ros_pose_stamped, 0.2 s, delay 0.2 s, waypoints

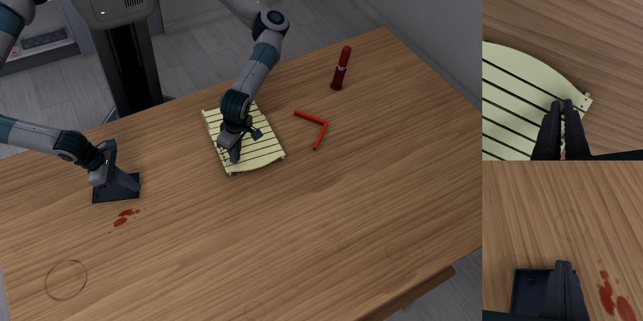R 639 -183 33, 21 45 -86, 91 -42 0, 0. L 695 144 58, 0 1 -100, 50 -86 0, 6. Base. Camera 1363 -197 1133, -50 27 -82, 46 89 2
right_pose: {position: {x: 0.6393, y: -0.1827, z: 0.0331}, orientation: {x: -0.815, y: -0.519, z: -0.220, w: 0.139}}
right_gripper: {position: 0.0000}
left_pose: {position: {x: 0.6950, y: 0.1436, z: 0.0576}, orientation: {x: -0.965, y: -0.262, z: -0.001, w: 0.002}}
left_gripper: {position: 0.0062}
base: {forward: 0.0000, left: 0.0000, turn_left: 0.000}

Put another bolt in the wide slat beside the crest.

right_pose: {position: {x: 0.6393, y: -0.1828, z: 0.0334}, orientation: {x: -0.815, y: -0.519, z: -0.219, w: 0.139}}
right_gripper: {position: 0.0046}
left_pose: {position: {x: 0.6951, y: 0.1197, z: 0.0526}, orientation: {x: -0.964, y: -0.266, z: -0.001, w: 0.002}}
left_gripper: {position: 0.0040}
base: {forward: -0.0001, left: -0.0005, turn_left: 0.000}
